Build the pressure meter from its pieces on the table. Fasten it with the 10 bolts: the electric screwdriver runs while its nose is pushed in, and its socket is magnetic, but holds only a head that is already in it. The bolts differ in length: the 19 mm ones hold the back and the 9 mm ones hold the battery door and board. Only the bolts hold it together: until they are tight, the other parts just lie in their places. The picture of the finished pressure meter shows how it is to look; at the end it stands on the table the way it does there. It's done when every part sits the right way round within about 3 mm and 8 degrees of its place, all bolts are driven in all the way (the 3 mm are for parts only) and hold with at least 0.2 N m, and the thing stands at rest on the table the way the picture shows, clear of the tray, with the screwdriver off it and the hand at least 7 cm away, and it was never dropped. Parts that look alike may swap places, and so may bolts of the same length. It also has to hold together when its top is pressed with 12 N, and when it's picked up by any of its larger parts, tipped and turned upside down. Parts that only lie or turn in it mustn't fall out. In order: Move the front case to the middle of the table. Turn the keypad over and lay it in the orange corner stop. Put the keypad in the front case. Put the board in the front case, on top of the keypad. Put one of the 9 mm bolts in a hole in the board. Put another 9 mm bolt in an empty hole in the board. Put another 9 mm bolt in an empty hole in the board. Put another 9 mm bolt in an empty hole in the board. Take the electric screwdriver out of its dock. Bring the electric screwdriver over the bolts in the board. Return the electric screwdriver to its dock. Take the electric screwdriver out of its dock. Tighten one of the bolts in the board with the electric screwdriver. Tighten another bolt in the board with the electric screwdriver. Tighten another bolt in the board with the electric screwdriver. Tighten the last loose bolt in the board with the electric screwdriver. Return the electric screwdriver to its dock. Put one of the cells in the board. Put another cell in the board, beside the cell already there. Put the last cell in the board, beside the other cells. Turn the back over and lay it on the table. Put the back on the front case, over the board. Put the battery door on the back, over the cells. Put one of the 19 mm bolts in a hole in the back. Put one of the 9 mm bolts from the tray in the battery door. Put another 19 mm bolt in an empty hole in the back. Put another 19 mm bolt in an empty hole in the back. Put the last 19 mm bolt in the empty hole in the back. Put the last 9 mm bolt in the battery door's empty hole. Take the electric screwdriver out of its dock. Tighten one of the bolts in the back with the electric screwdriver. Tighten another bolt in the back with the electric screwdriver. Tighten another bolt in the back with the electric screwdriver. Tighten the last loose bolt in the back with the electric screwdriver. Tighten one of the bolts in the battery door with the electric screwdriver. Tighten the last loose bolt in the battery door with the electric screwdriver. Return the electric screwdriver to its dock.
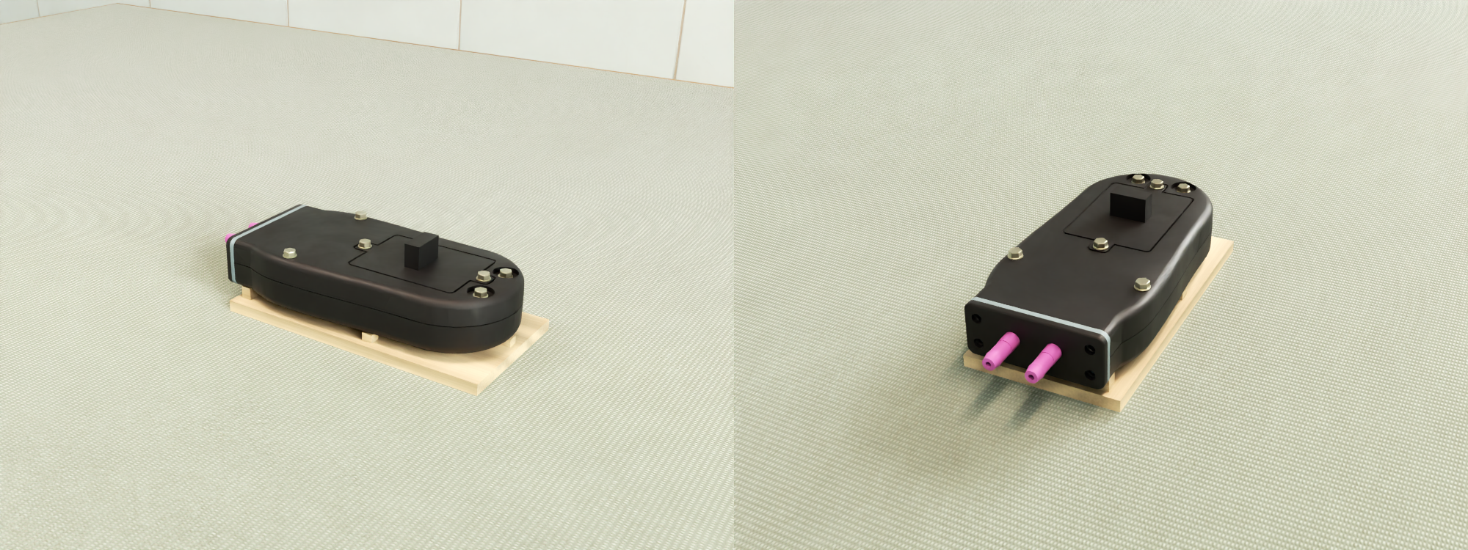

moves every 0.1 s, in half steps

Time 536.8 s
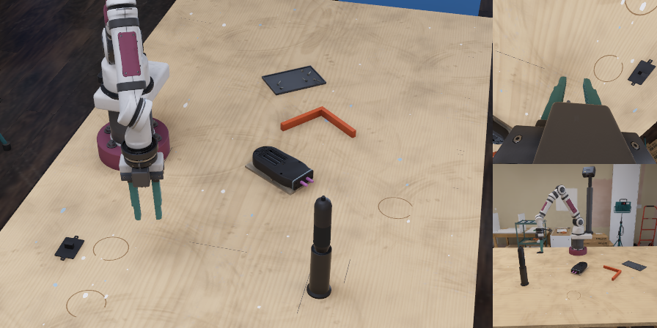C538 R445775560501600501400501501030

R389514486499524504500
R390514490499522504500
R392512496499520504500
R398512500499518504500
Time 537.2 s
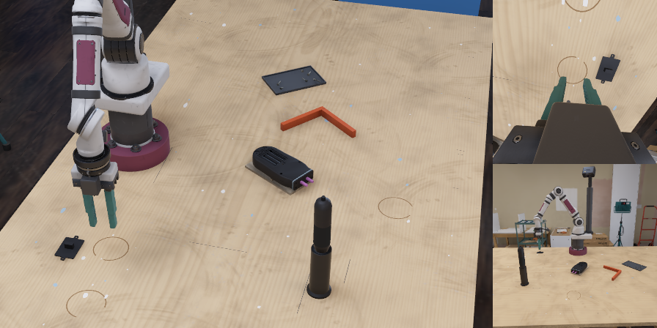C538 R423777558501600500401501516030

R408512506499514503500
R426518506499510503500
R453530504501506504500
R475530501501504504500
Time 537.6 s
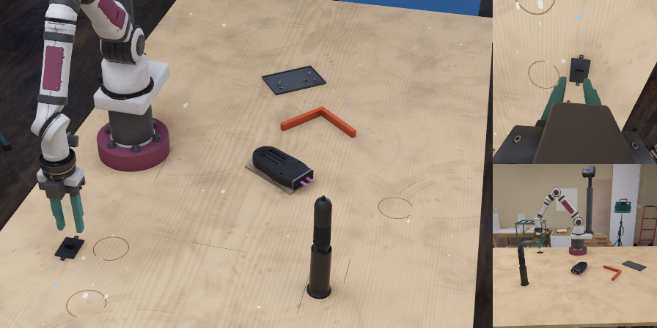C538 R408781559500600500403500524030

R488518502
hold
hold
hold
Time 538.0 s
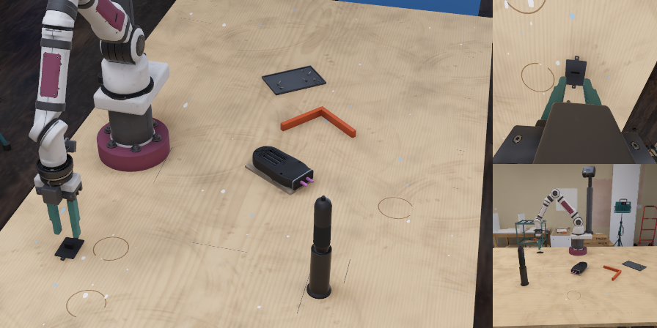C538 R406784559499600500403499525030

hold
hold
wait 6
R500502500
R499514498
